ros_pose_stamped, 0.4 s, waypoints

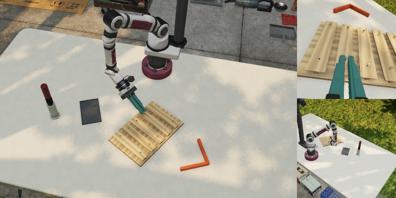R 340 1 47, 44 74 -51, 88 -46 10, 6. Camera 1216 227 1241, -62 -14 -77, -23 97 1
pose: {position: {x: 0.3398, y: 0.0013, z: 0.0474}, orientation: {x: -0.732, y: -0.469, z: -0.444, w: 0.219}}
gripper: {position: 0.0061}

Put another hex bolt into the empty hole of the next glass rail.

pose: {position: {x: 0.3398, y: 0.0011, z: 0.0439}, orientation: {x: -0.732, y: -0.469, z: -0.443, w: 0.219}}
gripper: {position: 0.0004}
